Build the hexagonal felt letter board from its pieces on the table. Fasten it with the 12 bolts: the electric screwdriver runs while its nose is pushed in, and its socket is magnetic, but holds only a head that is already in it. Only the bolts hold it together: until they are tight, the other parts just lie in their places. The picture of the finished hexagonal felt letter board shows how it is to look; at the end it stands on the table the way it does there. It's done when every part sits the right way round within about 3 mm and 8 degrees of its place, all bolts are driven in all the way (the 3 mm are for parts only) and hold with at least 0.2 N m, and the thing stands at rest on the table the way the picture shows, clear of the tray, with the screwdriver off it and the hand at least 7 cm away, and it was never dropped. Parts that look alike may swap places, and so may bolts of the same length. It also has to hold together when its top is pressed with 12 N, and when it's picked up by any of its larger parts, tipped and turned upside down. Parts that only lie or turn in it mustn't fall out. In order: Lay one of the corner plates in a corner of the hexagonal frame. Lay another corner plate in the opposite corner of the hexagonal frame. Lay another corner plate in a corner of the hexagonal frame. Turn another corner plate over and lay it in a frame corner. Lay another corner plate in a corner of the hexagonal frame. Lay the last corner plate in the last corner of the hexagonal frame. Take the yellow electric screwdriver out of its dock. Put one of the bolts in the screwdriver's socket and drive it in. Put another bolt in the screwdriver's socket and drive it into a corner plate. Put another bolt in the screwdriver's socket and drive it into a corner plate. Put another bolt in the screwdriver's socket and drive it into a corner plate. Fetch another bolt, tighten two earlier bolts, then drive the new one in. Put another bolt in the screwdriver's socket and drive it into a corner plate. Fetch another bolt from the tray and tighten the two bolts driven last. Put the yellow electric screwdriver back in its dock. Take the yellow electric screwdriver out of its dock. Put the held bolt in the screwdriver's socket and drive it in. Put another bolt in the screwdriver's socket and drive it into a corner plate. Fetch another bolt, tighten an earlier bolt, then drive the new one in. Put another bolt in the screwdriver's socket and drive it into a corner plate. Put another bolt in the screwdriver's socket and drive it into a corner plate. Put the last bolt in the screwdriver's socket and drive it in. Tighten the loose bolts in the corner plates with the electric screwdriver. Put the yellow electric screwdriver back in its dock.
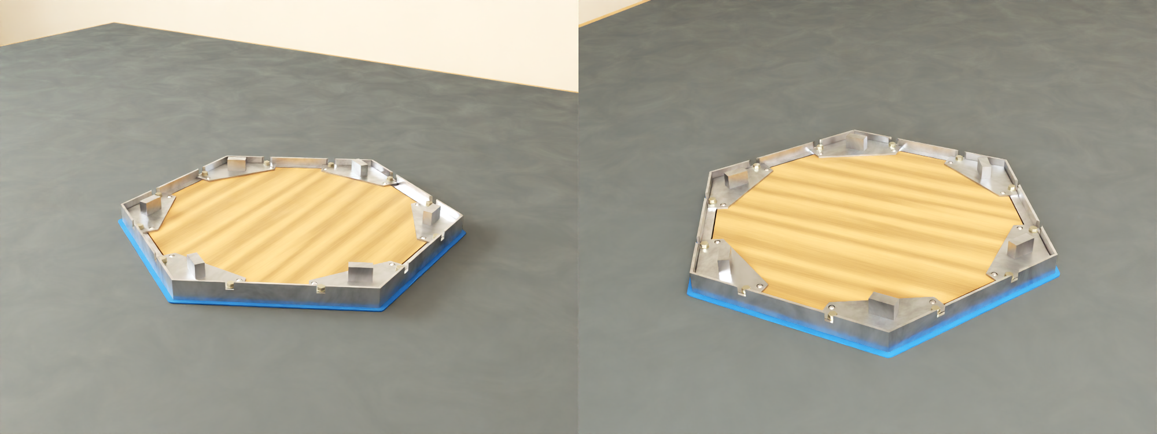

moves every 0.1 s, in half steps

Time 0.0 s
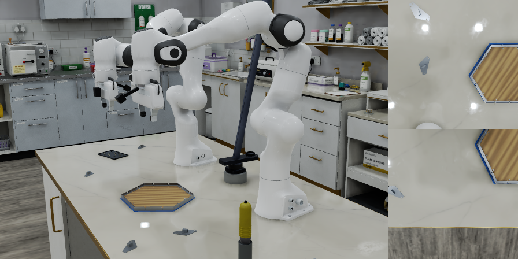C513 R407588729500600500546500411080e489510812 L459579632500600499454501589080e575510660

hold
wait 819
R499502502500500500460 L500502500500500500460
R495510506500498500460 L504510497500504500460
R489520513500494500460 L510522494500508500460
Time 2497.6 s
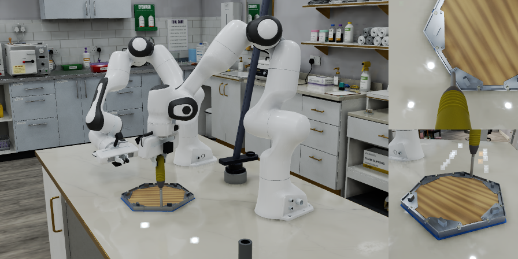C513 R421650741562526426423500436010e430536830 L464629662495600503555500583034e563511670

L499506502
L501496503
L501494503
hold
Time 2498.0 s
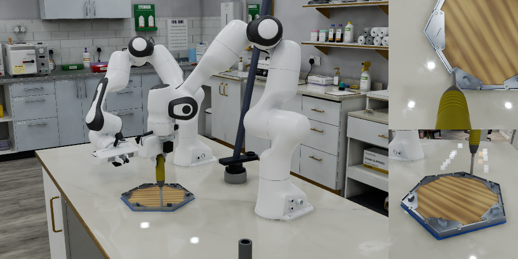C513 R421650741562526426423500436010e430536830 L464629663495600503556501583034e563511670

L500498500
hold
hold
hold
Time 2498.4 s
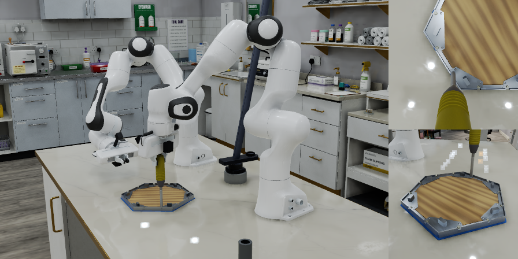C513 R421650741562526426423500436010e430536830 L464628662495600503556501583034e563511670

hold
hold
L500500500
hold
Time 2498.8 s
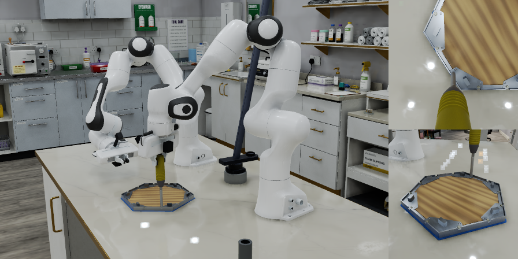C513 R421650741562526426423500436010e430536830 L464628663495600503556500583033e563511670

hold
hold
hold
hold
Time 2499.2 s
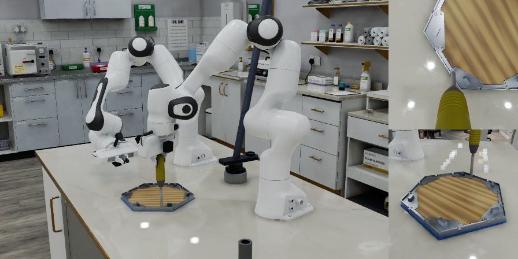C513 R421650741562526426423500436010e430536830 L464628662495600503556500583034e563511670

hold
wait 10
L500502500
L500504500
L500508500
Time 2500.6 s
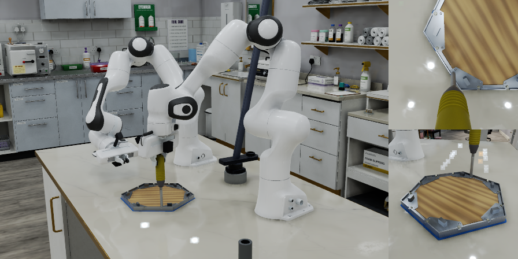C513 R421650741562526426423500436010e430536830 L464629662495600503556500583034e563511670

L500512500
hold
L500504500
L501500503
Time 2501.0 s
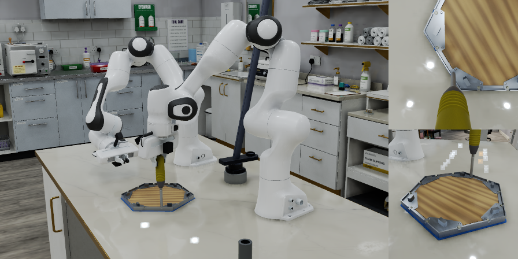C513 R421650741562526426423500436010e430536830 L464629662495600503555500583033e562511670

L501496503
L502496501
hold
hold
hold
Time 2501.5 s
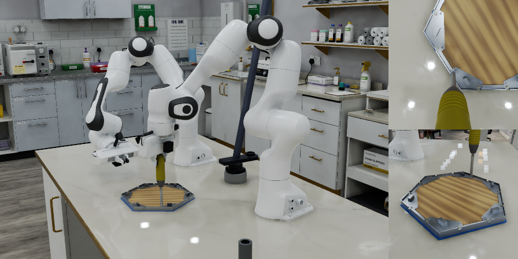C513 R421650741562526426423500436010e429536830 L464628663495600503556501583034e563511670

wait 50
L500498500
L500496500
L498490499
L497480501
L497472501
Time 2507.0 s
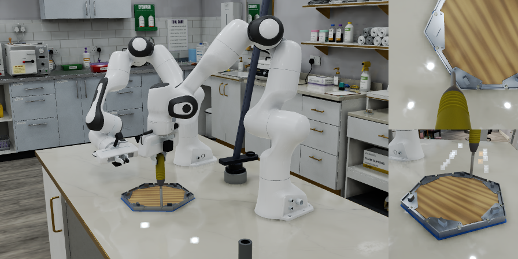C513 R421650741562526426423500436010e429536830 L464627662495600504556500583034e565511671

L497470501e518504522
L497474501
L497478501
L500486500
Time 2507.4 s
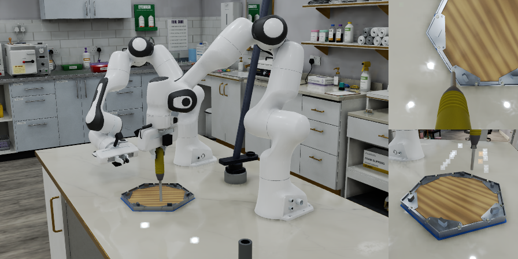C513 R421650741562526426423500436010e429536830 L464621663495600503556500583034e568512675

hold
hold
hold
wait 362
L496498500
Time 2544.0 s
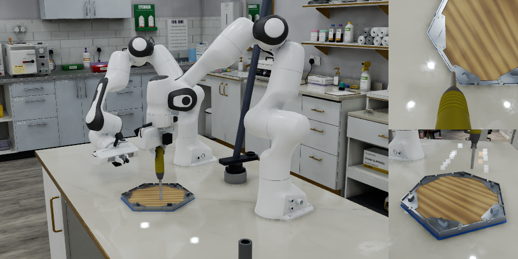C513 R421650741562526426423500436010e430536830 L464621663495600503556500583034e569512675

L487498500500498500500
L475498501500496500500
L461498503500492500500
L449498503500490500500
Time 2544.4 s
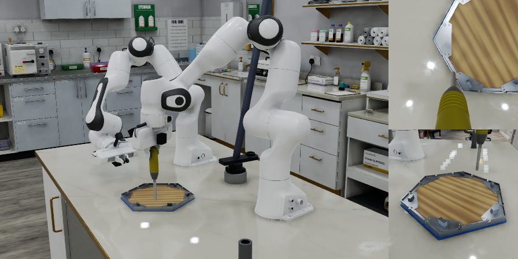C513 R421650741561526426423500436010e430536830 L457621663495600503552500585034e563512671

L446498504500490500500
L452498503502490501500
L463498502
L478498500501496503500
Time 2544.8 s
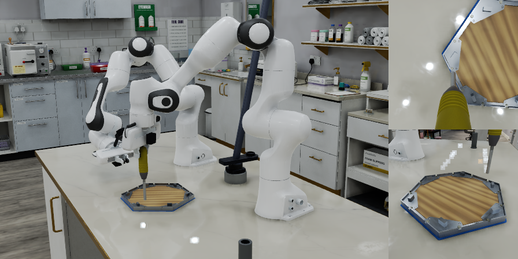C513 R421650741562526426423500436010e430536830 L447621663494600503547500588034e554512661

L490498502
hold
hold
hold
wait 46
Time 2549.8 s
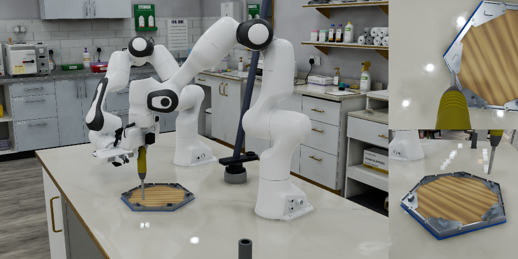C513 R421650741562526426423500436010e430536830 L447621664494600503546500589034e553512660

L503506499
L506514496
L506518496
L503518499
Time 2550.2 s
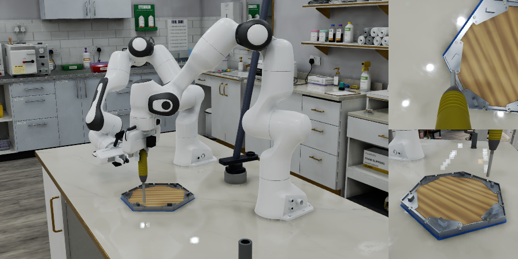C513 R421650741562526426423500436010e430536830 L448624663494600503546500589034e552512659

L500516500
L500512500
L500510500
L500508500
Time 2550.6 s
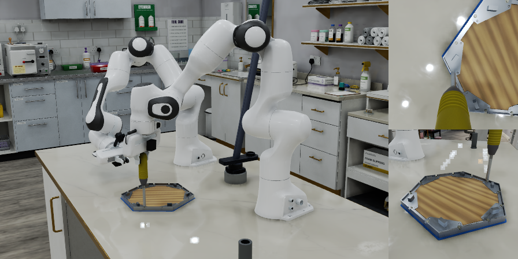C513 R421650741562526426423500436010e430536830 L448627663494600503546500589034e550512655

L500504500
L500502500
L500502500
L500502500
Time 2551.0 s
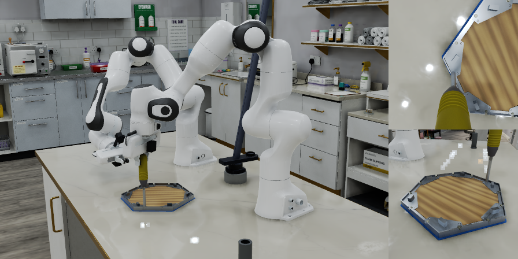C513 R421650741562526426423500436010e430536830 L448628663494600503546500589034e549513654

hold
L500500500501500498500
L500500500
L500500500
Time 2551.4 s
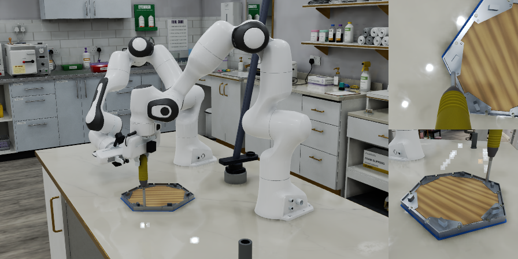C513 R421650741562526426423500436010e430536830 L448628663494600503546500589034e549513653

hold
hold
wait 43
L500502500
L500504500
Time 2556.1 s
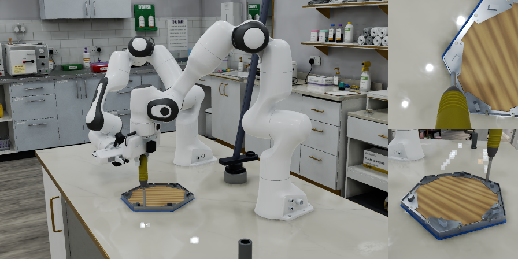C513 R421650741562526426423500436010e430536830 L448628663494600503546500589034e548513653

L500508500
L502512501
hold
L502500501
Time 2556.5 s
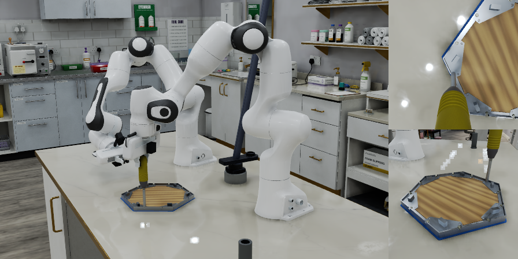C513 R421650741562526426423500436010e430536830 L448629663494600503545500589033e548513652

L500496500
L500498500
L500500500
hold
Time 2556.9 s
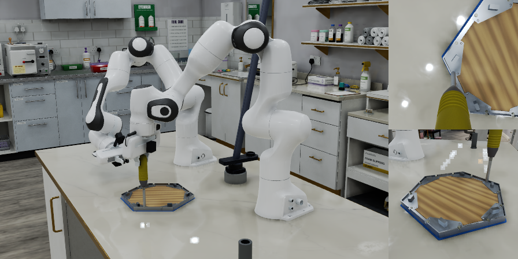C513 R421650741562526426423500436010e430536830 L448628663494600503546500589034e548513653

hold
hold
hold
hold
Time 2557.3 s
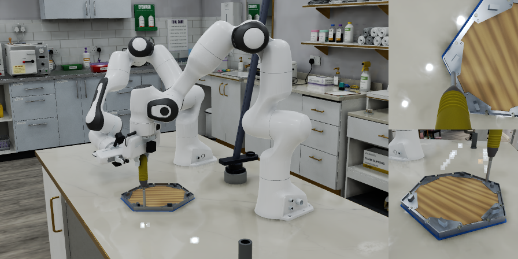C513 R421650741562526426423500436010e430536830 L448628663494600503546500589034e548513653

hold
hold
L502500501500500500500
hold
hold
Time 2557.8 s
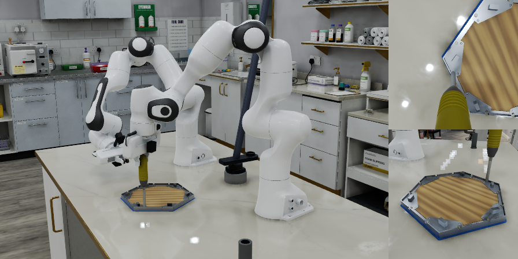C513 R421650741562526426423500436010e430536830 L448628663494600503546500589034e549513654

hold
L500500500
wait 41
L500498500
L500494500
L497486501
L497476501
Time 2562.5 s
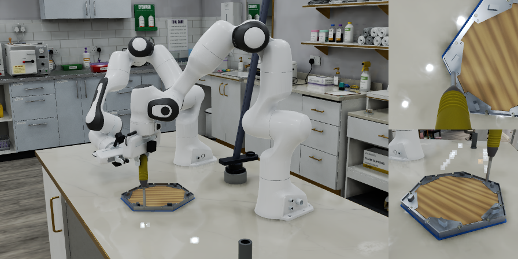C513 R421650741562526426423500436010e430536830 L448628663494600503546500589034e549512654

L496472503
L496472503
L496476500
L497482501
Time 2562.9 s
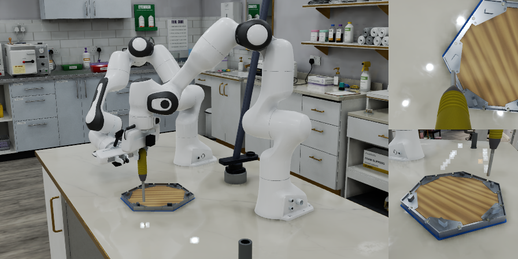C513 R421650741562526426423500436010e429536830 L447622663494600503546500589034e552512659

hold
L500496500
hold
hold
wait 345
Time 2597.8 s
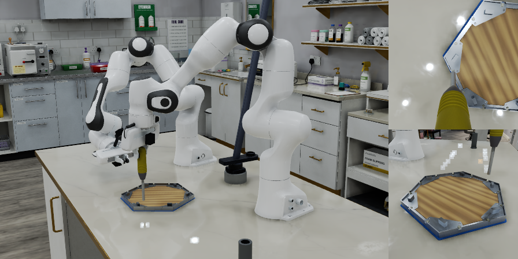C513 R421650741562526426423500436010e430536830 L447621663494600503546500589034e553512659

L500494500
L500484500
L503470495500498500500
L510460485500494500500e530500547
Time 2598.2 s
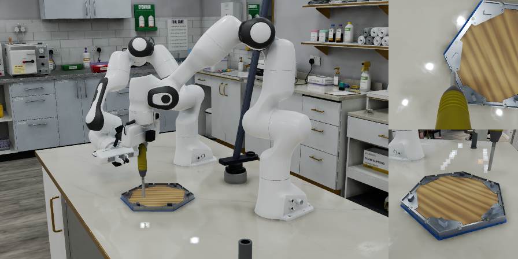C513 R421650741562526426423500436010e429536830 L448617663494600503545500589034e555511662

L520458470498488499500
L531460455498482499500
L541468440501476498500
L548480428499470497500
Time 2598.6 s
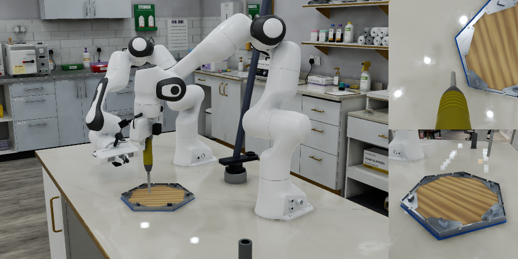C513 R421650741561526425423500436010e429536830 L455610652494600502531499595034e564512673

L546488418499468497500e524506532
L539490414499468497500
L533492412499468497500
L528490409498468499500
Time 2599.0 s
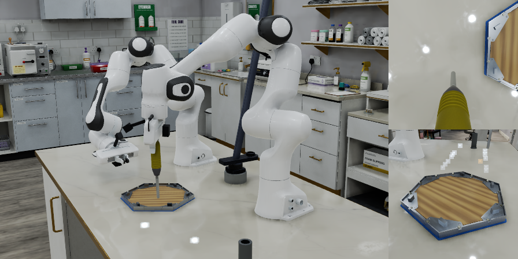C513 R421650741561526426423500436010e429536830 L463608635495600501510499600034e568513677

L527490406498468499500
L531490403499468497500
L535490403501468498500e486498493
L540490402500468500500
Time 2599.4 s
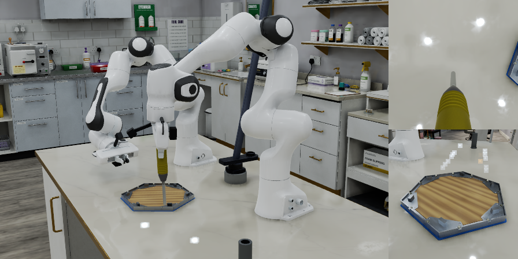C513 R421650741561526426423500436010e430536830 L470606612496600500482499598034e565512675

L547490403498468499500
L551488403498468499500
L555488404498468499500
L561490405498468499500
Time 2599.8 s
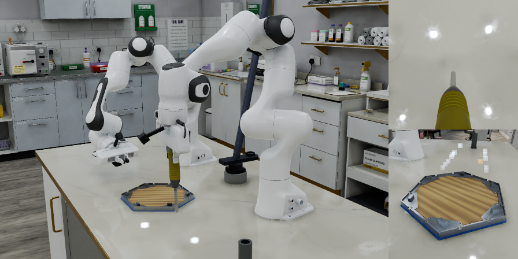C513 R421650741561526426423500436010e430536830 L482604591496600498459500591034e563512672

L565490410498468499500e490498488
L570488414497468501500
L573488421497468501500
L577488427500468500500
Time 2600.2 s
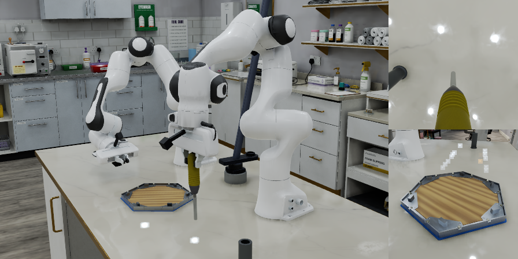C513 R421650741561526426423500436010e430536830 L498602573497600497438501578034e562511669

L579488432500468500500
L579488437498468499500
L579490441498468499500e493500492
L577490445498468499500
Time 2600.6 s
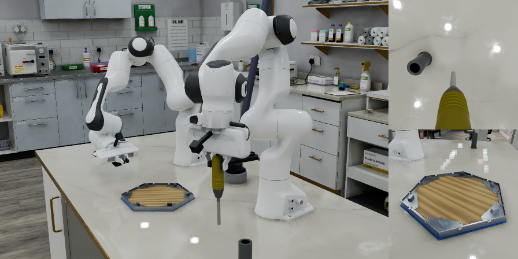C513 R421650741561526426423500436010e430536830 L515600559497600495421501561034e562511666

L573492447499468502500
L565494446499470502500
L555500449498474499500
L539506459498480499500
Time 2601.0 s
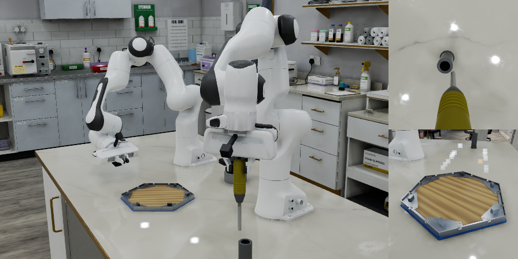C513 R421650741561526426423500436010e430536830 L529600548498600494409501542034e562510661

L523510471500488500500
L512510486500494500500
L504508496
hold
